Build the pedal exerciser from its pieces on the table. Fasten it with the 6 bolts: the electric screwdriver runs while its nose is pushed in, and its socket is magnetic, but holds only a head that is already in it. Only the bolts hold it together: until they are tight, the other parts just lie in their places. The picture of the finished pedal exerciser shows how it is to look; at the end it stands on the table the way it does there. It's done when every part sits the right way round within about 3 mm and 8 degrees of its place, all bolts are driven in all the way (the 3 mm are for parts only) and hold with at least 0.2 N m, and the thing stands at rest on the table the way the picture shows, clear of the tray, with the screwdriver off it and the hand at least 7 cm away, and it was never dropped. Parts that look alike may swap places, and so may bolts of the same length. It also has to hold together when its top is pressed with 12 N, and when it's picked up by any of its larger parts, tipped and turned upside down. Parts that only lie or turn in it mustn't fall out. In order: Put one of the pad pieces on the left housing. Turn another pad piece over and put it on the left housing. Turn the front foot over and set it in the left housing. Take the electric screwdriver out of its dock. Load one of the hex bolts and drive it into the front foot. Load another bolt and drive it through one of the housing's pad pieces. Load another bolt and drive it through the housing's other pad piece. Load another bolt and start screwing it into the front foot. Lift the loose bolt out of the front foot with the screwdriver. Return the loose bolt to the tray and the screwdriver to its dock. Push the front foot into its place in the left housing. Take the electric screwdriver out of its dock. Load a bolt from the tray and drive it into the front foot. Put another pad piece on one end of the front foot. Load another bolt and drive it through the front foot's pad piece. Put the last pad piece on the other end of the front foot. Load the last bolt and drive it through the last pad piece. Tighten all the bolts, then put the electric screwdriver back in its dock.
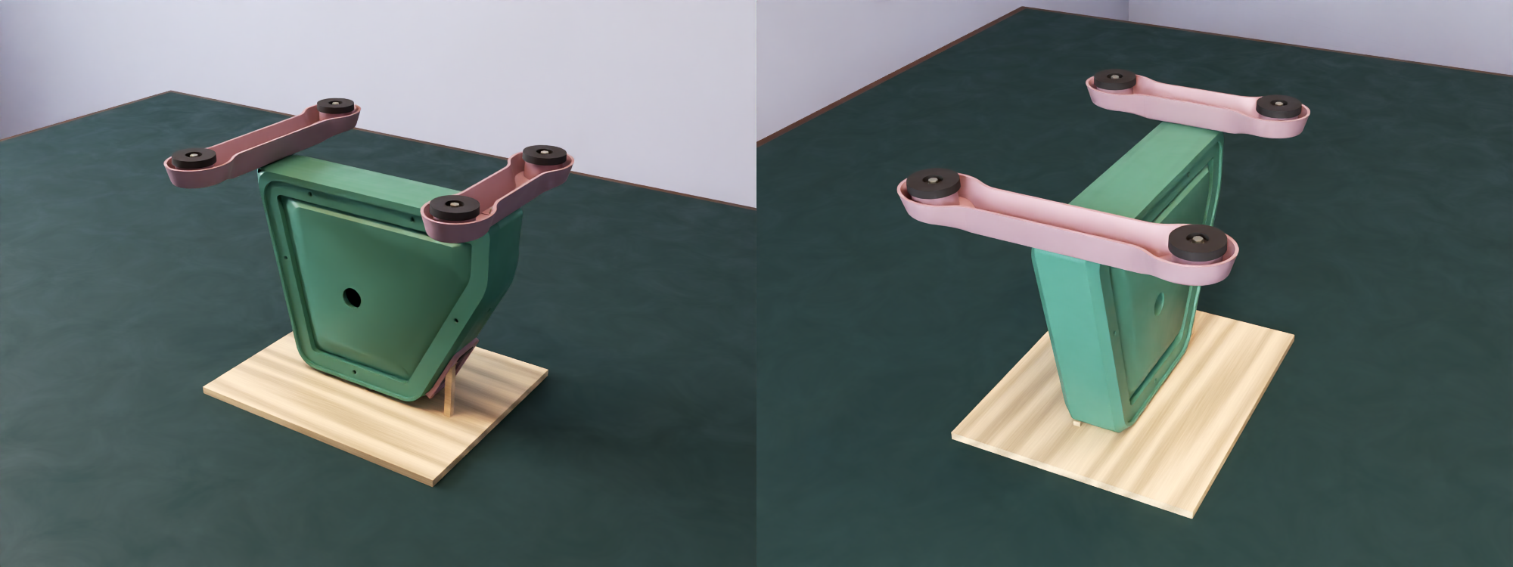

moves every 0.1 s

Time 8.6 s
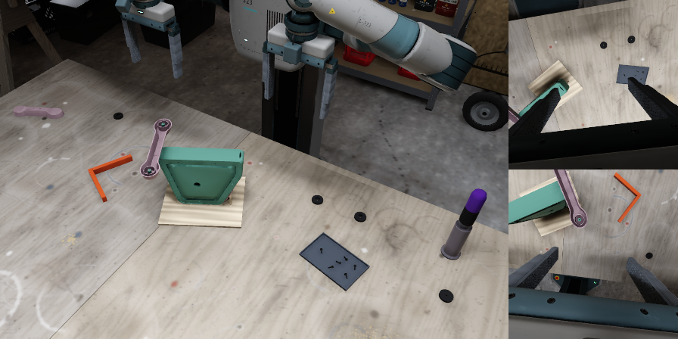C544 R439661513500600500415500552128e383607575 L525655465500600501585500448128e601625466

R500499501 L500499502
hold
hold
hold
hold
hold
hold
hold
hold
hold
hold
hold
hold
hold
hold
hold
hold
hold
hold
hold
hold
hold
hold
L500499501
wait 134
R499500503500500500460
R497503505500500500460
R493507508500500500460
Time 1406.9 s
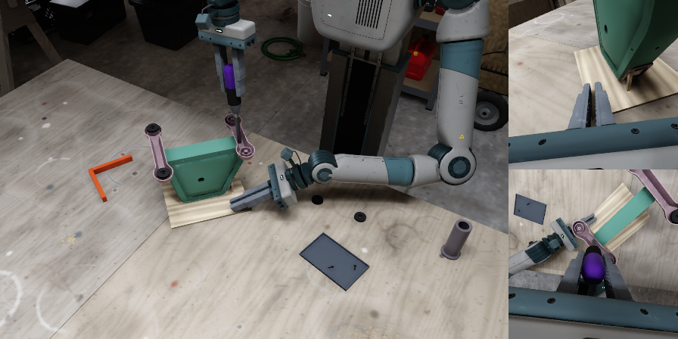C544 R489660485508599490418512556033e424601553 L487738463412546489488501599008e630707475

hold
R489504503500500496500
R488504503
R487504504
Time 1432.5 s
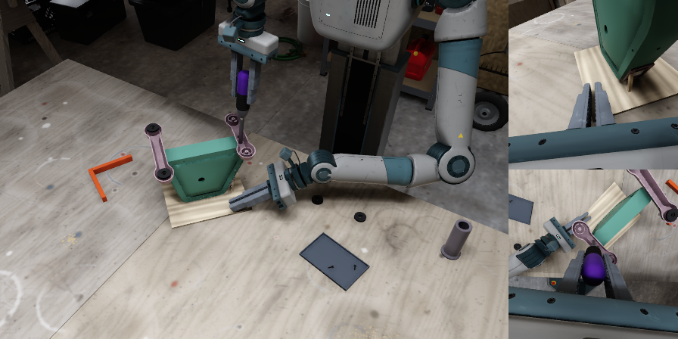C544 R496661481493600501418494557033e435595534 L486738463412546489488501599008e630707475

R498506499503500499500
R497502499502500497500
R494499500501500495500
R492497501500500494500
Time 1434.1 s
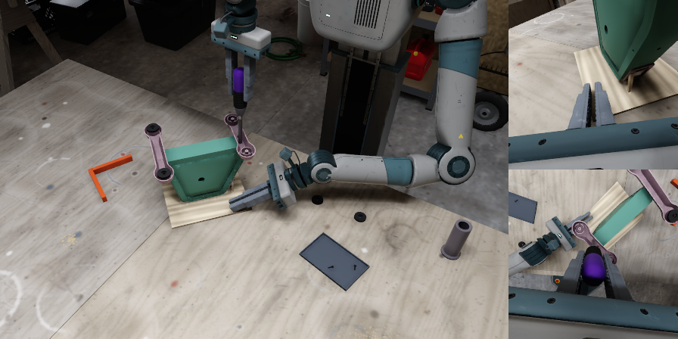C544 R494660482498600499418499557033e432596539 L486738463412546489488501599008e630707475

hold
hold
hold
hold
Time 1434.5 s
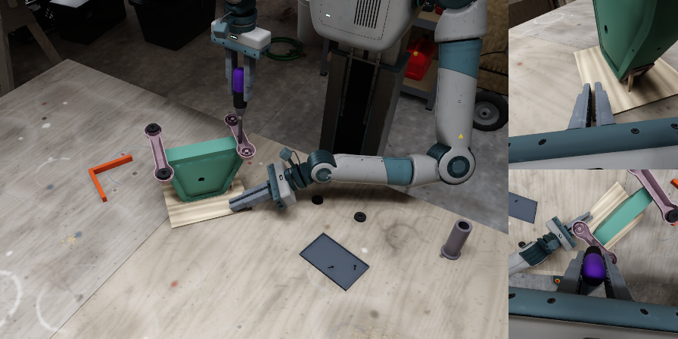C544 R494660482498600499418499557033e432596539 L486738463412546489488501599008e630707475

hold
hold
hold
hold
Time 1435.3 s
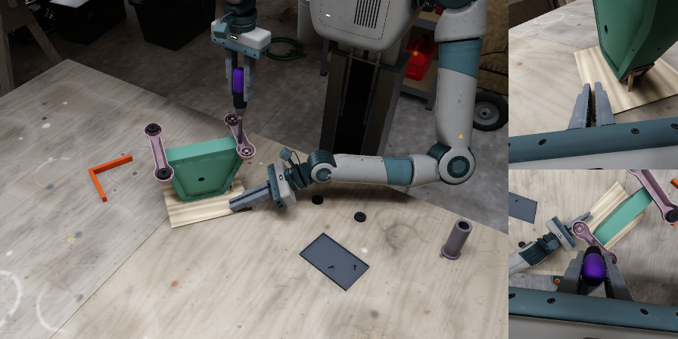C544 R494660482498600499418499557033e432596539 L486738462412546489488501599008e630707475

hold
hold
hold
hold
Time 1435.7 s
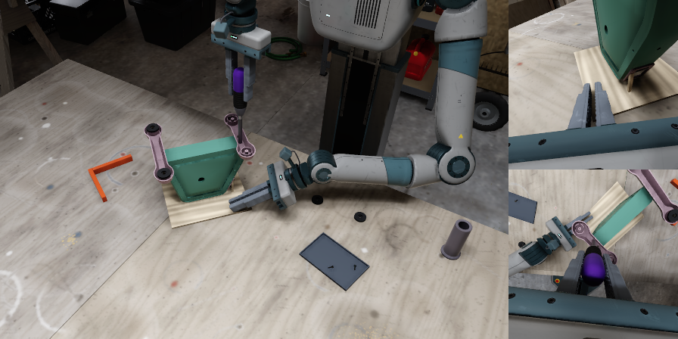C544 R494660482498600499418499557033e432596539 L486738462412546489488501599008e630707475

hold
hold
hold
hold
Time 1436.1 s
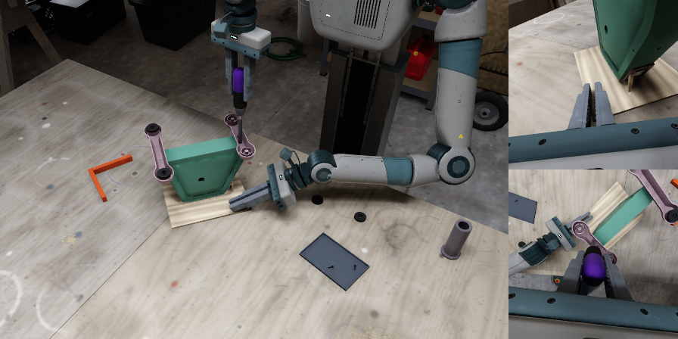C544 R494660482498600499418499557033e432596539 L486738462412546489488501599008e630707475

R500499497503501502500e506493492
R502499497503501505500
R505500496504500505500
R506501496503500504500
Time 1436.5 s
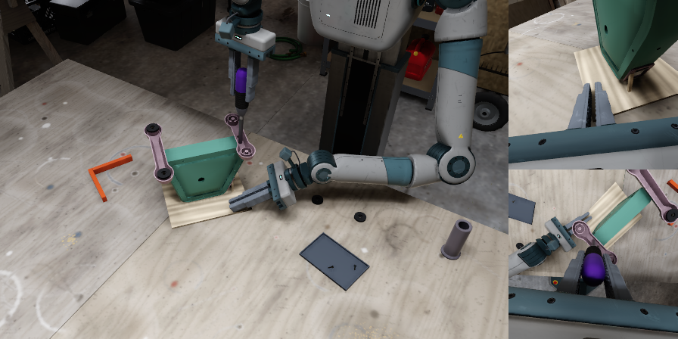C544 R495660481494600499418495557033e434594537 L486738462412546489488500599008e630707475

R504504497
R501506498
R500508499
R499509499
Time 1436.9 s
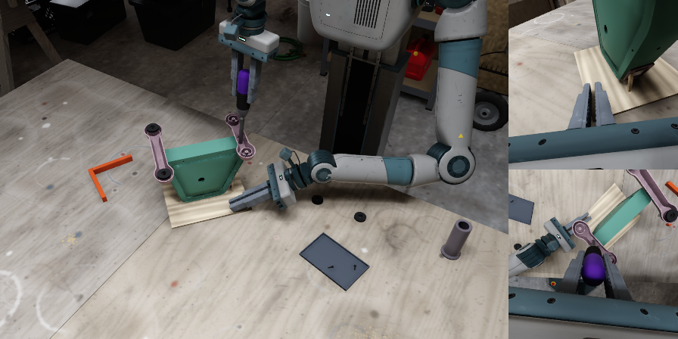C544 R496661481492600500418494557033e435594535 L486738462412546489488501599008e630707475

R499509499
hold
hold
hold
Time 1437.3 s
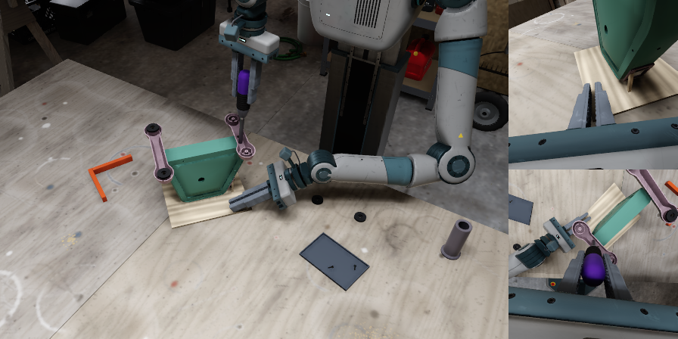C544 R496661481492600500418494557033e435594534 L486738463412546489488501599008e630707475

hold
R499506498
R497501498502500497500
R495497499502500495500
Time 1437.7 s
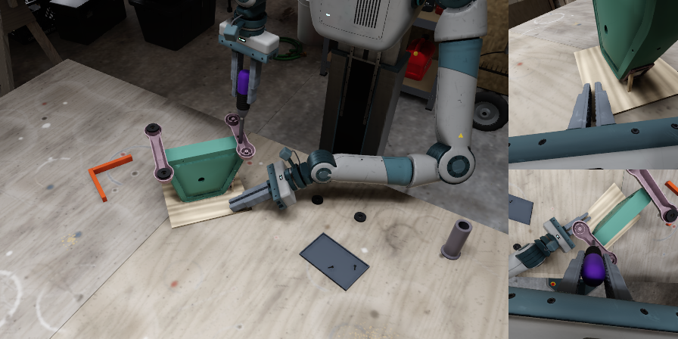C544 R496661481492600500418494557033e435594535 L486738463412546489488501599008e630707475

R493495499501500493500
R492496500501500493500
hold
hold
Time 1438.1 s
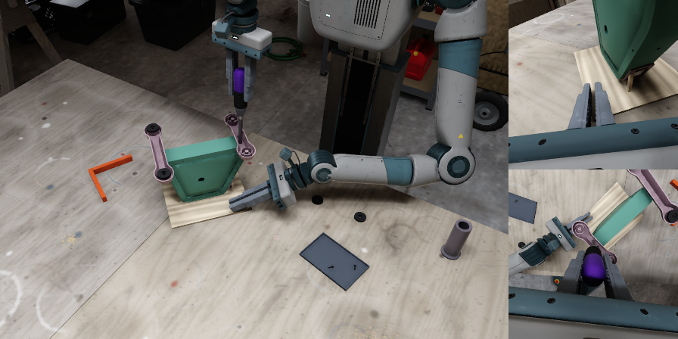C544 R494660481497600498418499557033e433596539 L486738463412546489488501599008e630707475

hold
R498498499
hold
hold
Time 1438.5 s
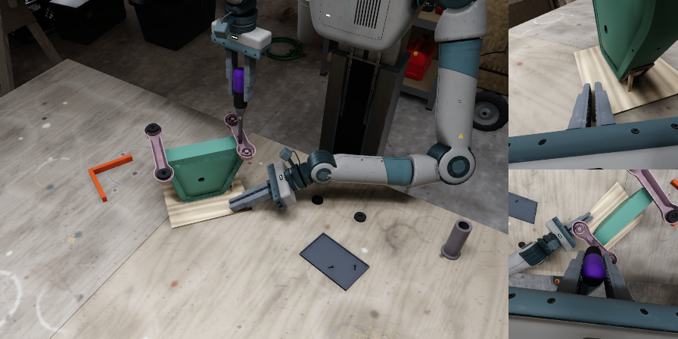C544 R494660481498600498418499557033e432596539 L486738462412546489488500599008e630707475

hold
hold
hold
hold
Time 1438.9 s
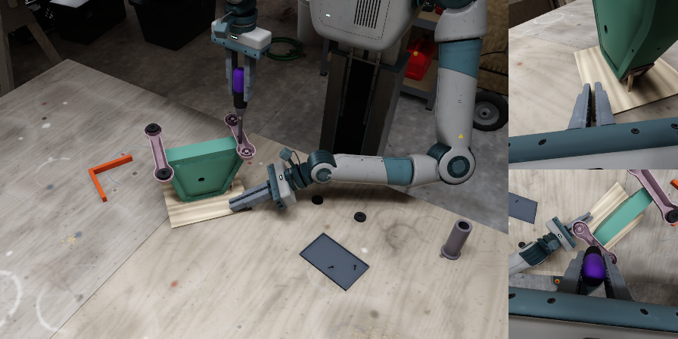C544 R494660481498600498418499557033e432596539 L486738462412546489488500599008e630707475

hold
hold
hold
hold
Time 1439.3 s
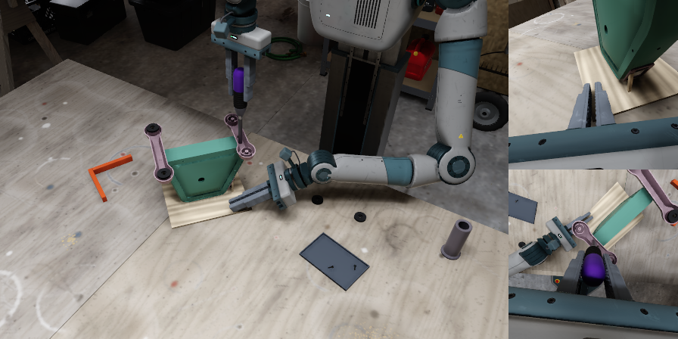C544 R494660481498600498418499557033e432596539 L486738462412546489488500599008e630707475

hold
hold
hold
hold
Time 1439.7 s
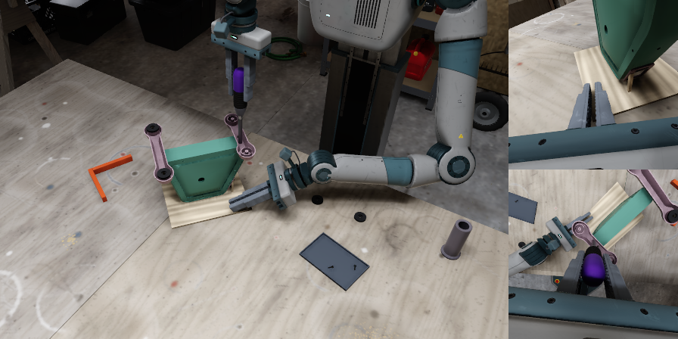C544 R494660481498600498418499557033e432596539 L486738462412546489488500599008e630707475

hold
hold
hold
hold
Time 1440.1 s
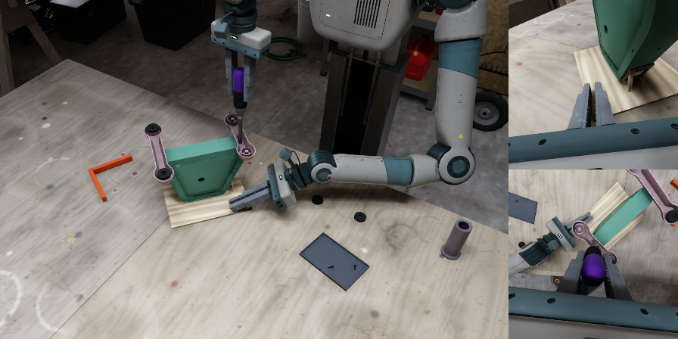C544 R494660481498600498418499557033e432596539 L486738462412546489488500599008e630707475

hold
hold
hold
hold
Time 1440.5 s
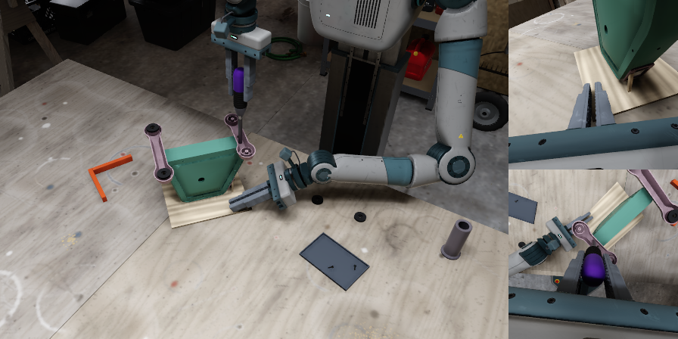C544 R494660481498600498418499557033e432596539 L486738462412546489488500599008e630707475

hold
hold
hold
hold
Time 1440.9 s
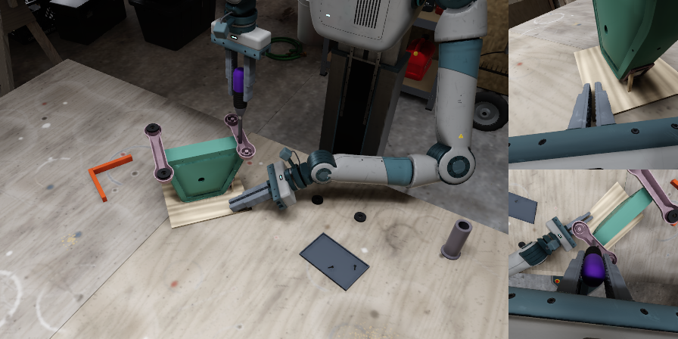C544 R494660481498600498418499557033e432596539 L486738462412546489488500599008e630707475

hold
hold
hold
hold
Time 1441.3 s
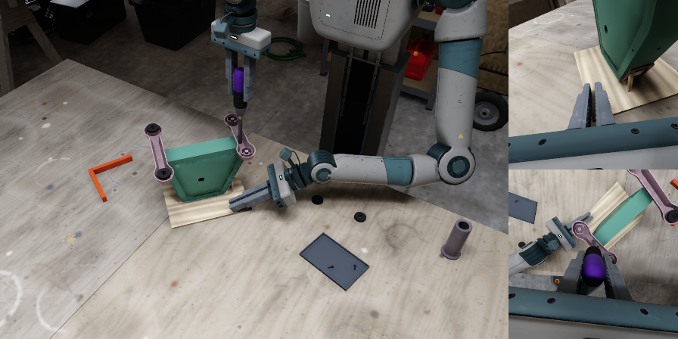C544 R494660481498600498418499557033e432596539 L486738462412546489488501599008e630707475

hold
hold
hold
hold
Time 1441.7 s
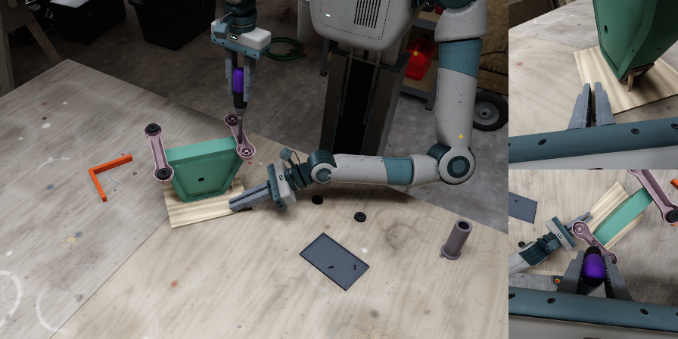C544 R494660482498600499418499557033e432596539 L486738462412546489488501599008e630707475

hold
hold
hold
hold
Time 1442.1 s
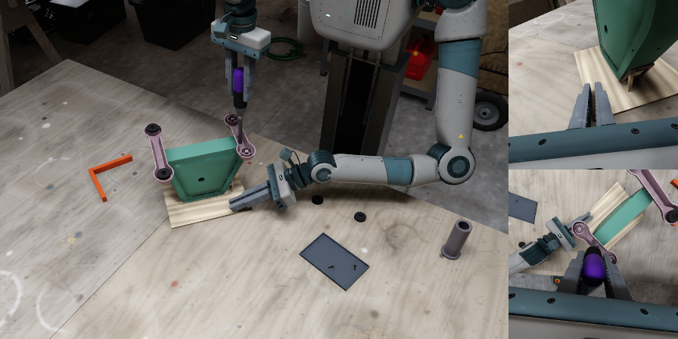C544 R494660481498600498418499557033e432596539 L486738462412546489488501599008e630707475

hold
hold
hold
hold
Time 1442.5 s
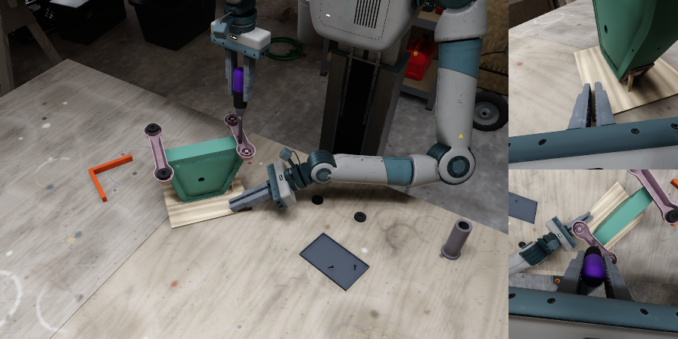C544 R494660481498600499418499557033e432596539 L486738462412546489488501599008e630707475

hold
hold
hold
hold
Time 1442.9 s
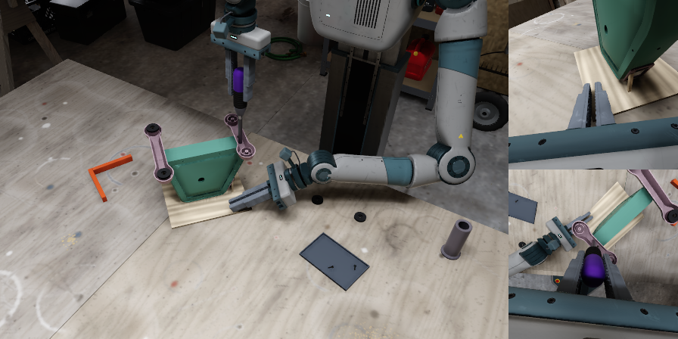C544 R494660481498600499418499557033e432596539 L486738462412546489488501599008e630707475

hold
hold
hold
hold
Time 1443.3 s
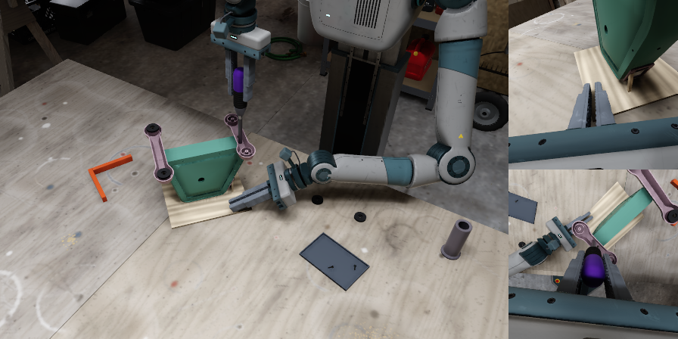C544 R494660481498600499418499557033e432596539 L486738462412546489488501599008e630707475

hold
R502498502
R505498505502501498540
R506498506502500498540
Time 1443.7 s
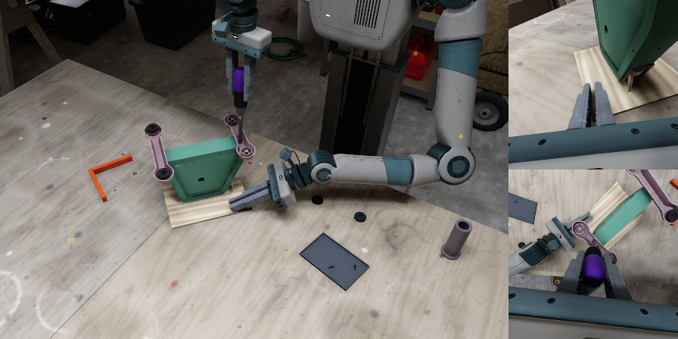C544 R494660482497600498418499557032e432596539 L486738462412546489488501599008e630707475

R506498505502500497540
R502500502502500498540
R500501501501500499537
hold
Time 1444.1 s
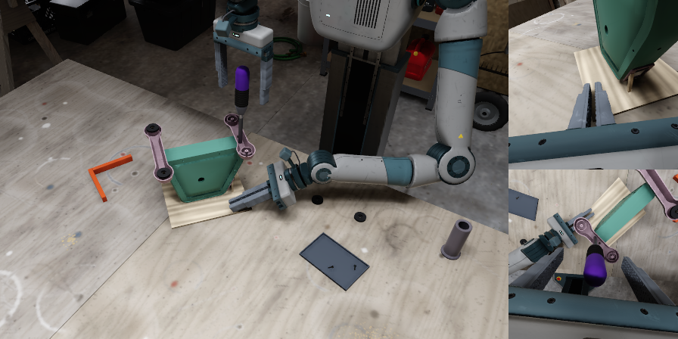C544 R495659483499600500418500557110e432596539 L486738462412546489488501599008e630707475

hold
hold
hold
hold
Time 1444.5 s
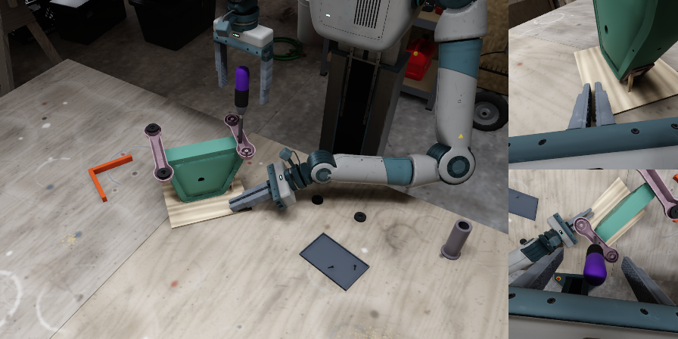C544 R495659483499600500418499557109e432596539 L486738462412546489488501599008e630707475

hold
hold
R500500499
hold
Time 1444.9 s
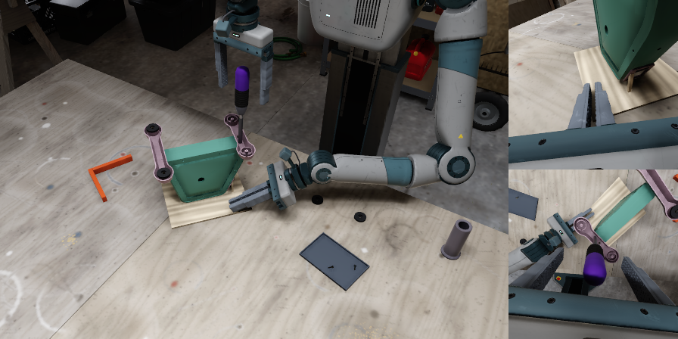C544 R495659483499600500418499557109e432596539 L486738462412546489488501599008e630707475

hold
hold
hold
hold
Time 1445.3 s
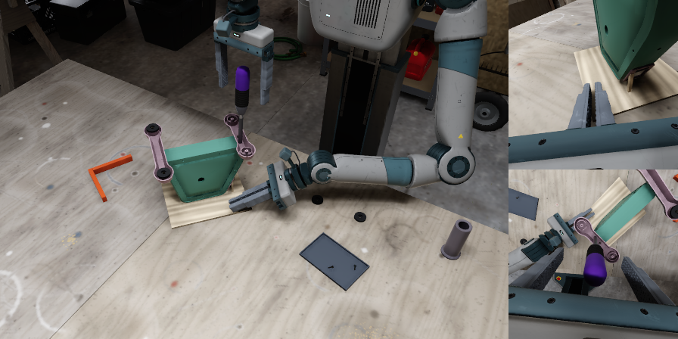C544 R496659483499600500418499557109e432596539 L486738462412546489488501599008e630707475

hold
hold
hold
hold
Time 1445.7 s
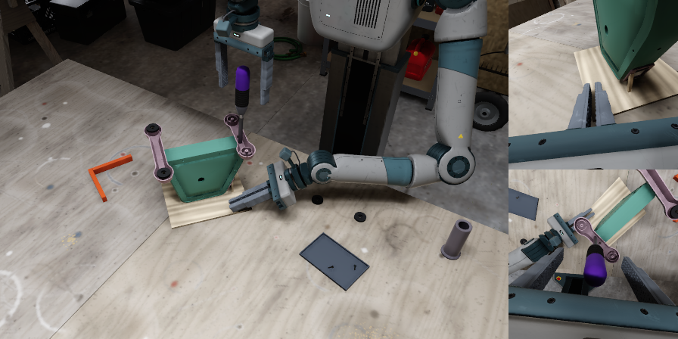C544 R496659483499600500418499557109e432596539 L486738462412546489488501599008e630707475

hold
hold
hold
hold
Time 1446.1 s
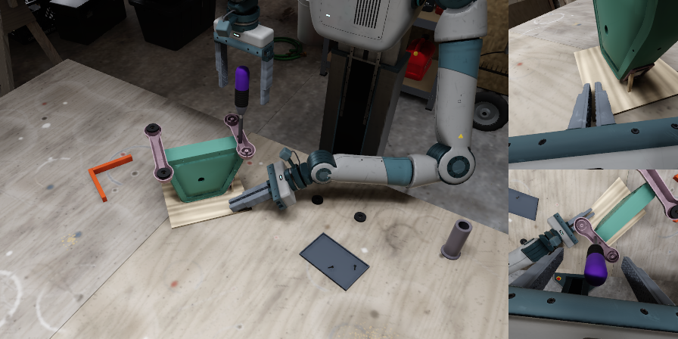C544 R496659483499600500418499557109e432596539 L486738462412546489488501599008e630707475

hold
hold
hold
hold
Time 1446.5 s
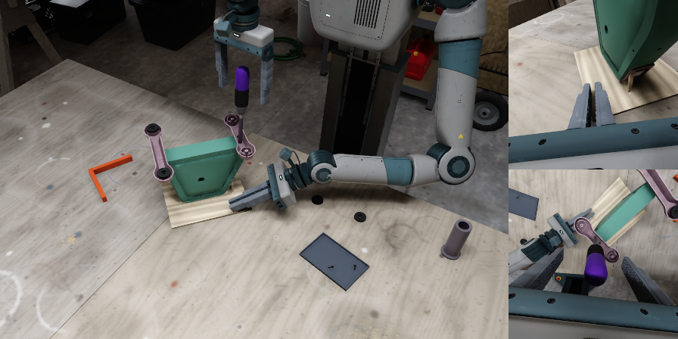C544 R496659483499600500418499557109e432596539 L486738462412546489488501599008e630707475

hold
hold
hold
hold
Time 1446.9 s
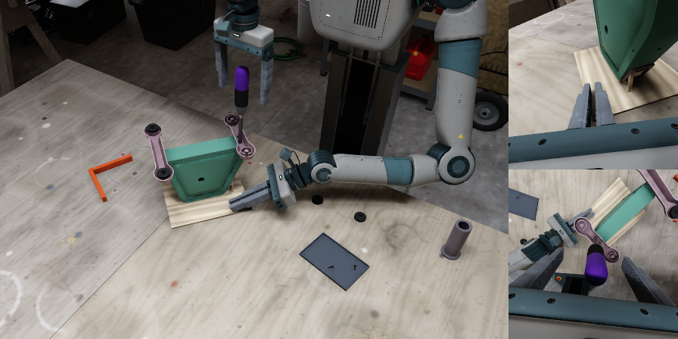C544 R496659483499600500418499557109e432596539 L486738462412546489488501599008e630707475

hold
hold
hold
hold
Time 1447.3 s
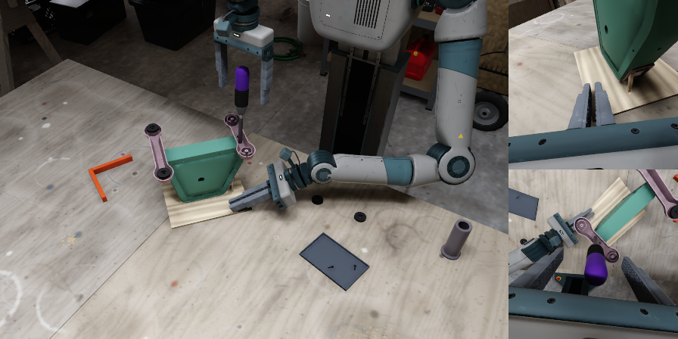C544 R496659483499600500418499557109e432596539 L486738462412546489488501599008e630707475

hold
hold
hold
hold
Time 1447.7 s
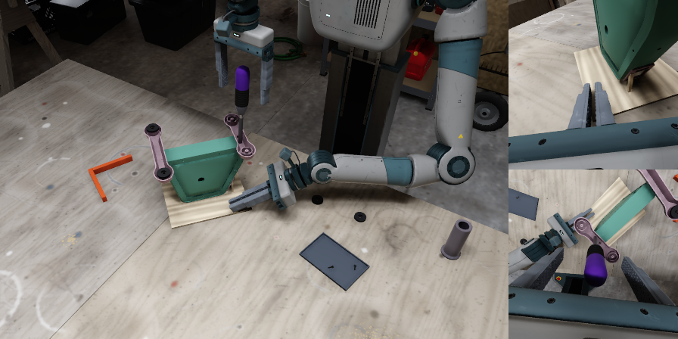C544 R496659483499600500418499557109e432596539 L486738462412546489488501599008e630707475

hold
hold
hold
hold
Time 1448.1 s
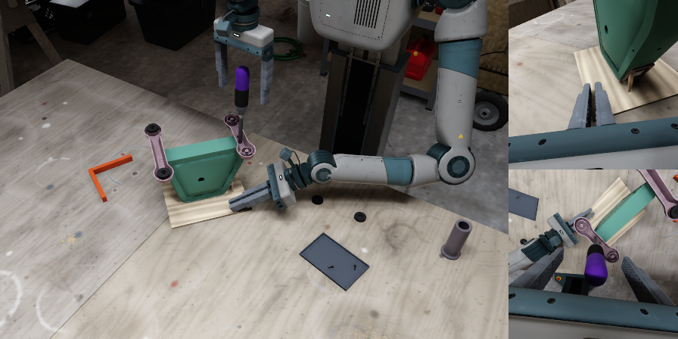C544 R496659483499600500418499557109e432596539 L486738462412546489488501599008e630707475

hold
hold
hold
hold
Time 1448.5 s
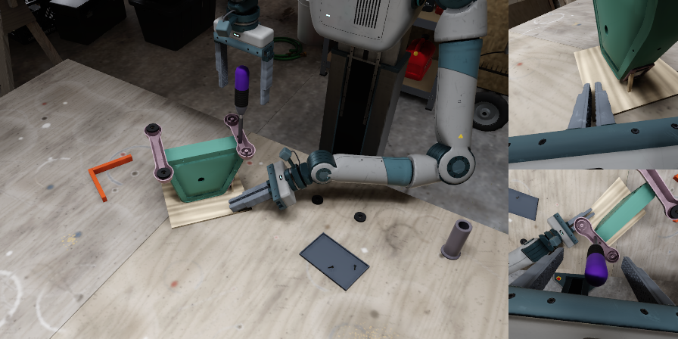C544 R496659483499600500418499557109e432596539 L486738462412546489488501599008e630707475

hold
hold
hold
hold
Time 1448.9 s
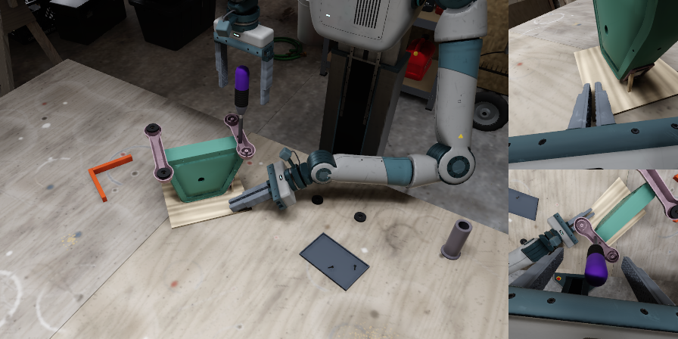C544 R496659483499600500418499557109e432596539 L486738462412546489488501599008e630707475

hold
hold
hold
hold
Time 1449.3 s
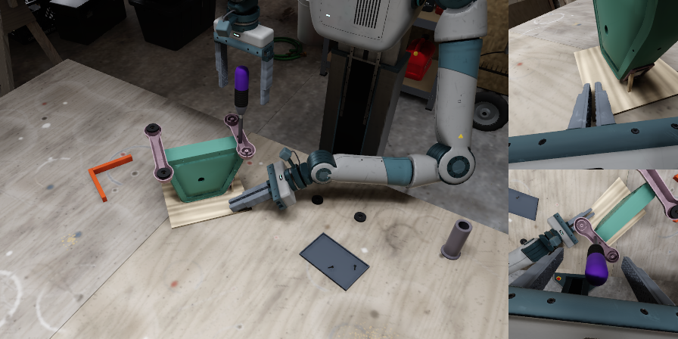C544 R496659483499600500418499557109e432596539 L486738462412546489488501599008e630707475

hold
hold
hold
hold
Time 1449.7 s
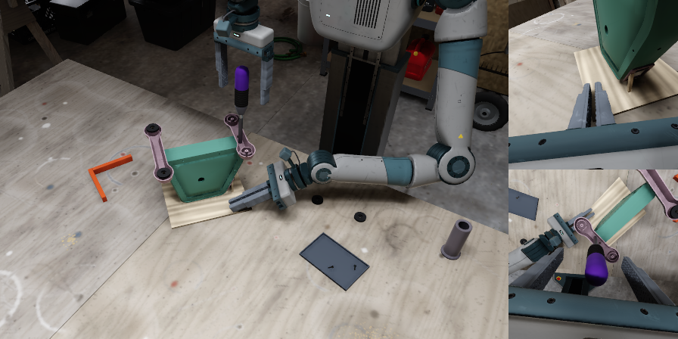C544 R496659483499600500418499557109e432596539 L486738462412546489488501599008e630707475

hold
hold
hold
hold
